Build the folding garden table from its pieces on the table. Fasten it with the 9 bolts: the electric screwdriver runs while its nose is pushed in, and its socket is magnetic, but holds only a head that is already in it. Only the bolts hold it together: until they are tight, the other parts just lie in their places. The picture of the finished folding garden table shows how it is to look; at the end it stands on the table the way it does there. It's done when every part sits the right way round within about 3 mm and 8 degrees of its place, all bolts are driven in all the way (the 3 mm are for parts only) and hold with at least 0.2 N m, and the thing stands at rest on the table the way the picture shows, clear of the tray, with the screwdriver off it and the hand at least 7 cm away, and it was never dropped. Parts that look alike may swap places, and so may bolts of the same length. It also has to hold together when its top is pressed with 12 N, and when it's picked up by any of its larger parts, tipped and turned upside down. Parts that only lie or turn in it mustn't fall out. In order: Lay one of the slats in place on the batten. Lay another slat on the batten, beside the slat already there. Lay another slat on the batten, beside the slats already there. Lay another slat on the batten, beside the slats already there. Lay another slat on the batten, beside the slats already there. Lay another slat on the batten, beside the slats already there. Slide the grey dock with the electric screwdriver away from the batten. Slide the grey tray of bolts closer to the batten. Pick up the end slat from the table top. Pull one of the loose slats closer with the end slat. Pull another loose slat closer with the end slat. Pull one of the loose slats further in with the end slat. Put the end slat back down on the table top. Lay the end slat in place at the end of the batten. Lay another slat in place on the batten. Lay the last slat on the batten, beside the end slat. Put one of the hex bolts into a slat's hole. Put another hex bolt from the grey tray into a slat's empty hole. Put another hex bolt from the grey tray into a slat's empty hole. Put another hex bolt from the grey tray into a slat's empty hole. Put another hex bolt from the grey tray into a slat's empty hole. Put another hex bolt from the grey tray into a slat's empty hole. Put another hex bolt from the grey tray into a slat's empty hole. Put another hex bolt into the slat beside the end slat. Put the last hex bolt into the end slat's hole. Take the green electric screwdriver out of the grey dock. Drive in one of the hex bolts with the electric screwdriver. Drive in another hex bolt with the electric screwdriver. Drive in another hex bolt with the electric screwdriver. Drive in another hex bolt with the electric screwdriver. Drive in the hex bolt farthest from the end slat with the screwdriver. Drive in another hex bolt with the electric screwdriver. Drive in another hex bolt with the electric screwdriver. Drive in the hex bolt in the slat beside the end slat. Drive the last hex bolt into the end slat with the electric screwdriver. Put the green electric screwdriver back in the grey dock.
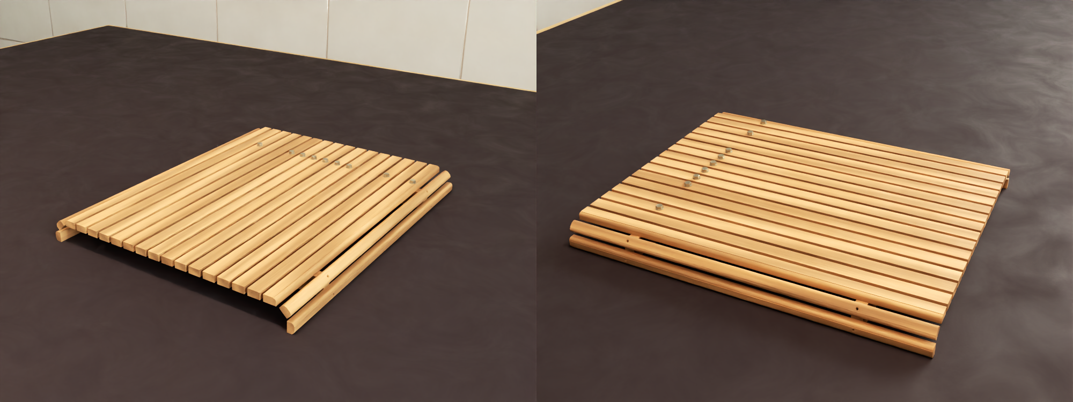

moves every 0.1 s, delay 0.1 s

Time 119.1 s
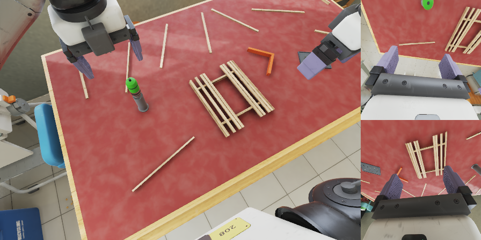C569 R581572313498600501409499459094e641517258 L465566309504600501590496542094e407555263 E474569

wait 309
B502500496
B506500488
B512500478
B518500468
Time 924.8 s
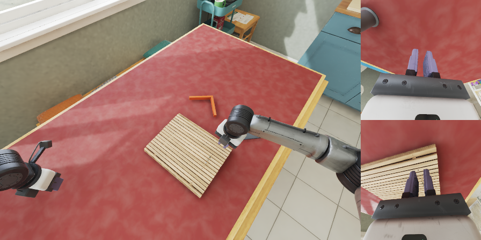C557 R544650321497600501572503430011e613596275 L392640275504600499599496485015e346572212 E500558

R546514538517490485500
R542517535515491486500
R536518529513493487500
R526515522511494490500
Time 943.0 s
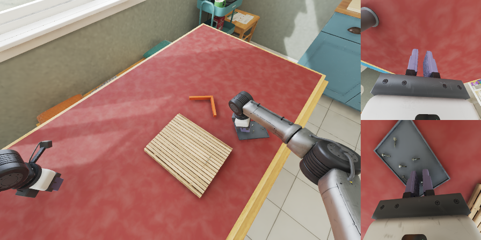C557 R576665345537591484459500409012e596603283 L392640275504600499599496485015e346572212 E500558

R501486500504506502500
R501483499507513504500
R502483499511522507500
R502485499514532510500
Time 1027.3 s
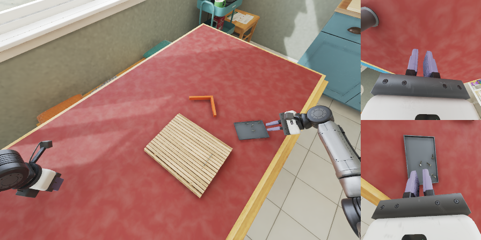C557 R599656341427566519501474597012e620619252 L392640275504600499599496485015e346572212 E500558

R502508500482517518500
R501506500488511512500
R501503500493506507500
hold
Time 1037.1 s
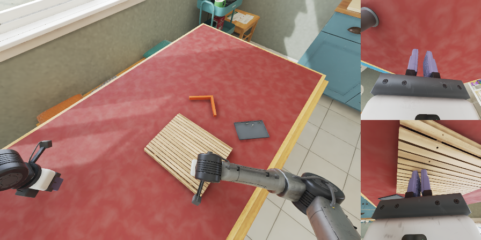C557 R520658293503597523401499517006e597627267 L392640275504600499599496485015e346572212 E500558

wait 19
R500501500
R500502500
R500503499
R500504499
R500504500
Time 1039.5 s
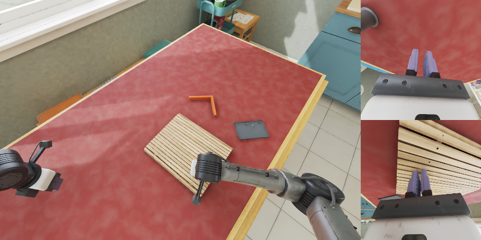C557 R520659293503597523401499517006e597627266 L392640275504600499599496485015e346572212 E500558

R500503500
R500502500
hold
hold
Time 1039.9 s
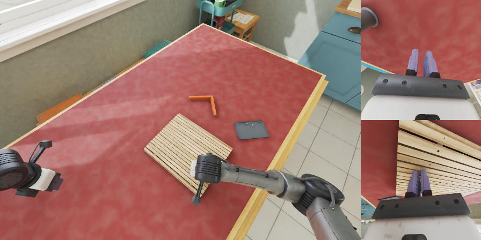C557 R520660293503597523402499517006e597628266 L392640275504600499599496485015e346572212 E500558

hold
hold
hold
hold
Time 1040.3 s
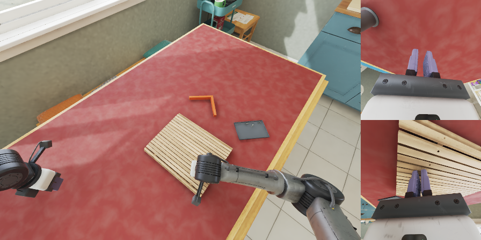C557 R520660293503597523402499517006e597628266 L392640275504600499599496485015e346572212 E500558

R500500500500500500515
R500500500500500500506
hold
hold
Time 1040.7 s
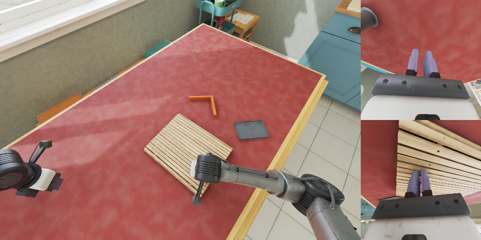C557 R520660293503597523402499517011e597628266 L392640275504600499599496485015e346572212 E500558

hold
hold
hold
hold
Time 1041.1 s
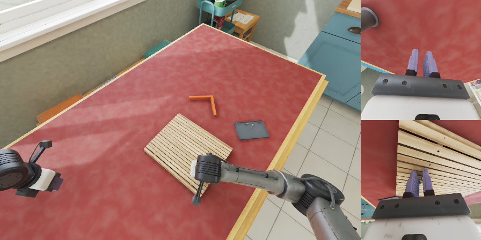C557 R520660293503597523402499517012e597628266 L392640275504600499599496485015e346572212 E500558

hold
hold
hold
hold
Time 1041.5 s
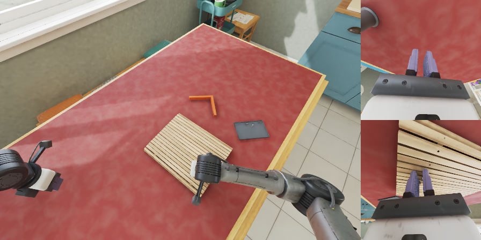C557 R520660293503597523402499517012e597628266 L392640275504600499599496485015e346572212 E500558

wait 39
R500498500e501496503
R500495500500500500503
R501488501
R502482501
R508479506499501500497
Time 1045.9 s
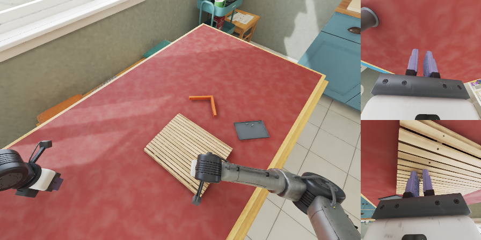C557 R520658293503597523401499517013e597626267 L392640275504600499599496485015e346572212 E500558

R515480514498503501500
R526485523498505501500
R534491531497507502500
R540496536496508502505
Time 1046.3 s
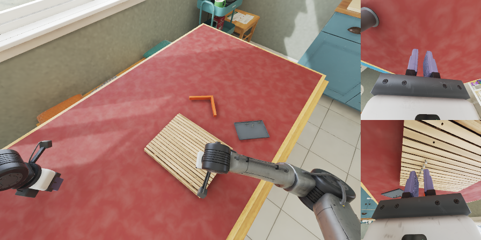C557 R526650298503598521402498521015e601622268 L392640275504600499599496485015e346572212 E500558

R543499538496509503500
R544500538497509503500
R544501538497509502500
R544501538496509502500e513485499
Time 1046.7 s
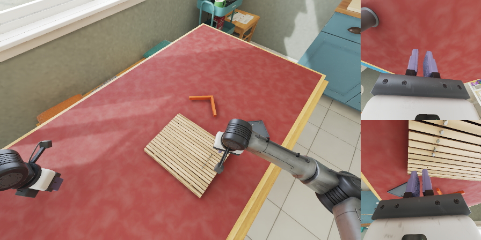C557 R543649314501599515406496533010e611616265 L392640275504600499599496485015e346572212 E500558

R544500538496509502500
R544501538496509502500
R543505537496509501500
R541509537496508501500
